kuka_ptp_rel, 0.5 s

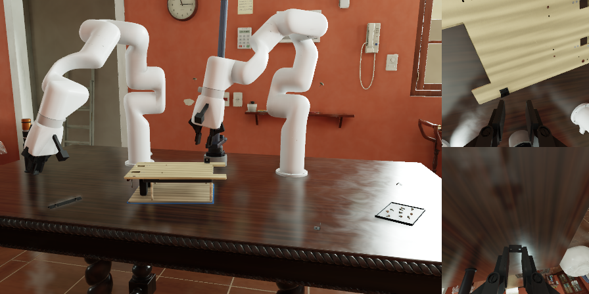R joints 28 15 -38 128 -24 38 -67, 525 -468 100, 2 -40 -92, 97 -20 10, 19. L joints 34 -19 14 148 17 42 32, 300 32 168, 1 -19 -98, -7 -98 19, 32. Camera 1505 368 386, -96 -22 -19, -22 97 1

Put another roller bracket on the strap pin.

R: PTP_REL {A1 3.51, A2 -11.94, A3 2.11, A4 4.33, A5 14.10, A6 6.28, A7 28.11}
R: GRIP(10.4)
L: PTP_REL {A1 13.60, A2 0.44, A3 -20.79, A4 2.30, A5 27.65, A6 -9.32, A7 -61.97}
